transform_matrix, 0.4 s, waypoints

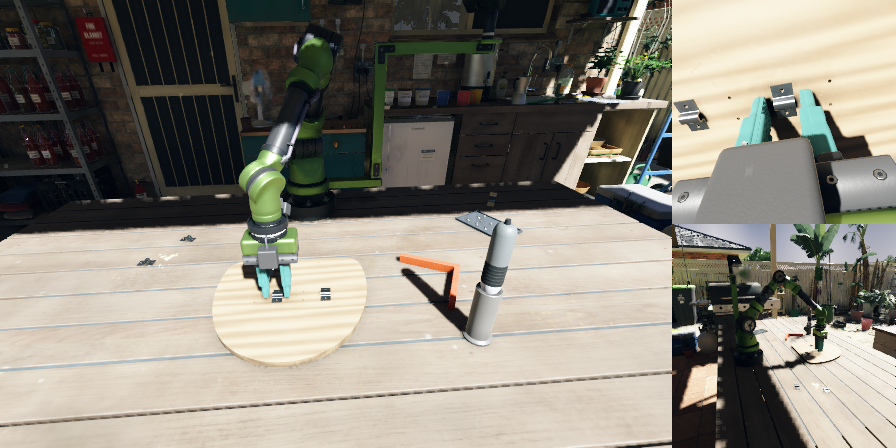R 425 -59 33, 0 0 -100, -2 -100 0, 30. Camera 906 29 422, -88 5 -47, 7 100 -2
matrix: 1.000 -0.024 0.001 0.425 -0.024 -1.000 -0.002 -0.059 0.002 0.002 -1.000 0.033; gripper: 0.030

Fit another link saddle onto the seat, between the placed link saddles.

matrix: 0.990 -0.144 0.003 0.413 -0.144 -0.990 -0.002 -0.085 0.003 0.002 -1.000 0.057; gripper: 0.052
